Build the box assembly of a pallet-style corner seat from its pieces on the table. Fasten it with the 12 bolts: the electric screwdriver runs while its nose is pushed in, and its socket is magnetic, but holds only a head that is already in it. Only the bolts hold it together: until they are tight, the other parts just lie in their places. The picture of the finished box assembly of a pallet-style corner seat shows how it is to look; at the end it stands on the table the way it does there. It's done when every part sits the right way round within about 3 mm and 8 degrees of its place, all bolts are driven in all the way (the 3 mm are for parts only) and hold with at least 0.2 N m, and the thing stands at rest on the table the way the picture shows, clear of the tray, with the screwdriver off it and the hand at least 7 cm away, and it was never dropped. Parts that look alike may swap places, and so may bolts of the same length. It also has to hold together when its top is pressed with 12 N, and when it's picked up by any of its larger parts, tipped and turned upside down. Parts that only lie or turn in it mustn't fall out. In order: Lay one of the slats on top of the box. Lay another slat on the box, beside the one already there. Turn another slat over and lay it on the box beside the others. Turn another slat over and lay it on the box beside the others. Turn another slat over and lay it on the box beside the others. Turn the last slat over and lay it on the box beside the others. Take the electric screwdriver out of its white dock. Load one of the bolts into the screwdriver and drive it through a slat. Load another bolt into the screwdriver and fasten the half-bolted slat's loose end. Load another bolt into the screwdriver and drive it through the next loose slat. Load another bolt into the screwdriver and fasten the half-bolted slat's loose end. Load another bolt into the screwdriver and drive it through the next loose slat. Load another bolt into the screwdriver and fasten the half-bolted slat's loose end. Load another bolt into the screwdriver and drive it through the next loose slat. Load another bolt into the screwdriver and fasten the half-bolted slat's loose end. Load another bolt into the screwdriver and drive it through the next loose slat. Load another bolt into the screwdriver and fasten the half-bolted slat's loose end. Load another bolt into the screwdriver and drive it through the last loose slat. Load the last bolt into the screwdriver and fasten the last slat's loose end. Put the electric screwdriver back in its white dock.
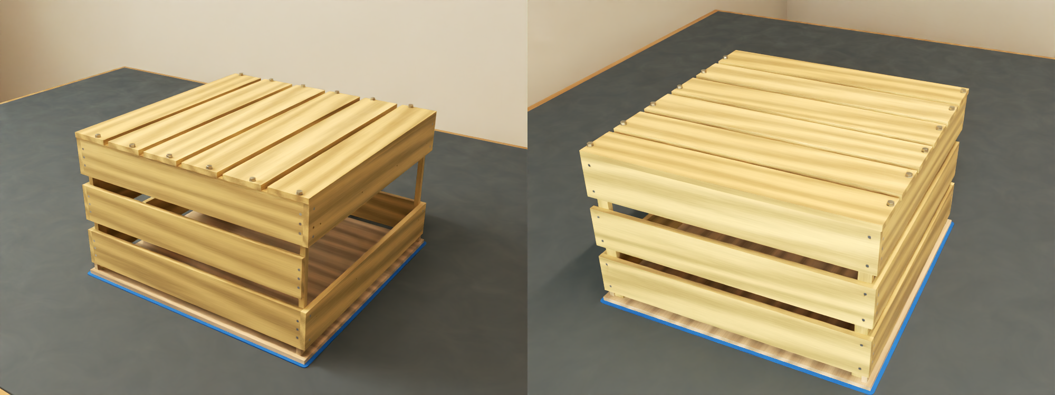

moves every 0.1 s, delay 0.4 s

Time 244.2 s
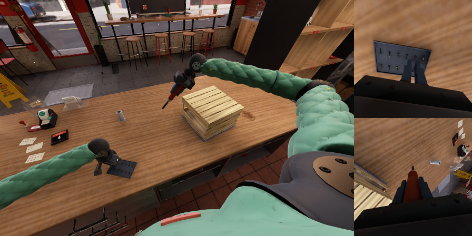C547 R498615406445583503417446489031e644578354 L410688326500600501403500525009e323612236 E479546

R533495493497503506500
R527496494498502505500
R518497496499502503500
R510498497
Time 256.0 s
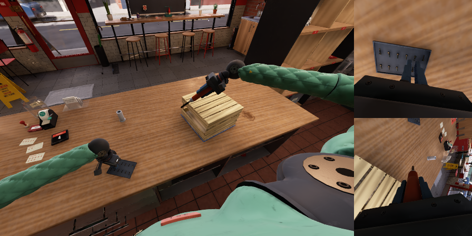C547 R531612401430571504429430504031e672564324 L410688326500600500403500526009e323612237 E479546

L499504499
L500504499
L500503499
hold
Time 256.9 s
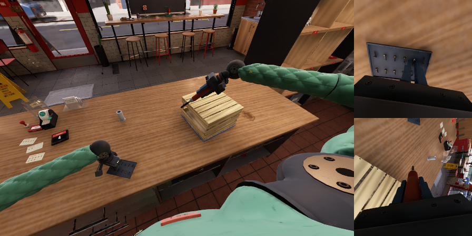C547 R531612401430571504429429504031e672564324 L409693326500600500404500527009e323613236 E479546

L500500499
L502495501
L506489504500499499500
L512482511500495498500
L519477517500491497500
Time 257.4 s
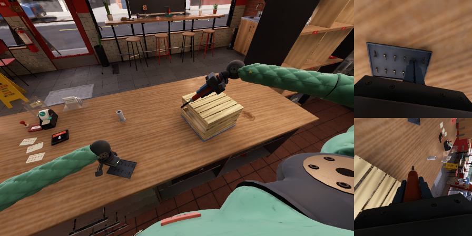C547 R531612401430571504429430504031e672564324 L409693326500600500404500527002e323613237 E479546

L527475524499485495500
L533474529498481494500
L536476532497478493500e521513538
L538478532497477492500
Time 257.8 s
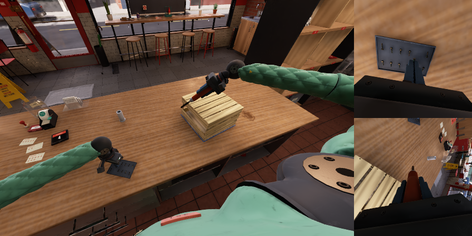C547 R531612401430571504429430504031e672564324 L413688330502600500403502522002e324614239 E479546

L538479532497476491500
L540479532496475491500
L538480532495476492500
L539481533494477492500e530514536
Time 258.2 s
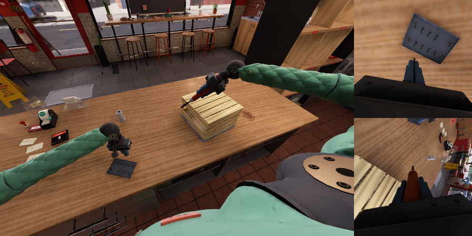C547 R531613401430571504429430504031e672564323 L427677343511599498401511493002e331619252 E479546

L538481533494477492500
L538481533493477492500
L539481532492477492500
L538481532492477492500
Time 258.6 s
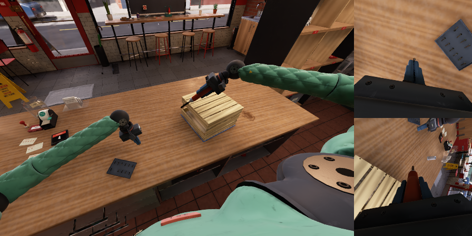C547 R531612401430571504429430504031e672564323 L444669358524597498412521457002e342626266 E479546

L539481531491477492500
L539482531490478492500e538506531
L540481532489478492500
L539482531489479493500
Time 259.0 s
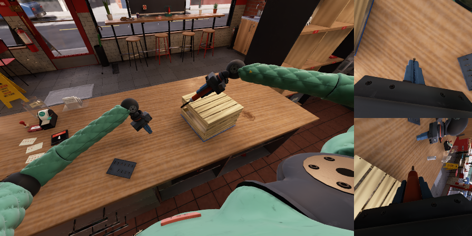C547 R530612401430571504429430504031e671564323 L461661373536593497435523428002e355631280 E479546

L539483530489480493500
L536483527490482493500
L531485523491485494500
L525487518493489496500
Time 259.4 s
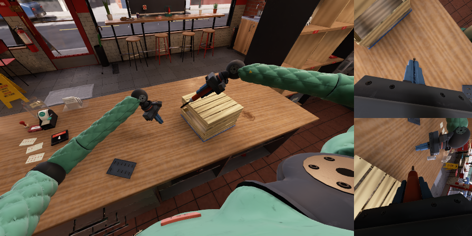C547 R530613400430571504429430504031e671564323 L477654387548588496464515408002e370634292 E479546

L519489513496493498500
L514492508499497499500
L509494504500499499500
L504496501
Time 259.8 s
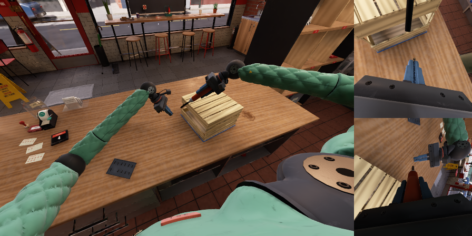C547 R530613400430571504429429504031e671564323 L492648398556582495489502401002e385635302 E479546

hold
L500498499
hold
hold
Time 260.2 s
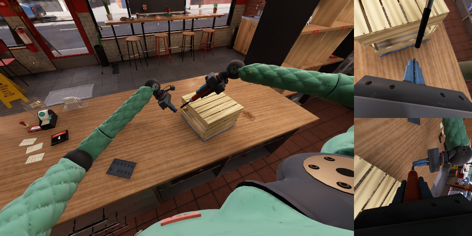C547 R530612400430571504429429504031e671564323 L497646402558581496493499400002e391635306 E479546

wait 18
L501497498
L504495498
L506493498e506494508
L506492498
L506491498
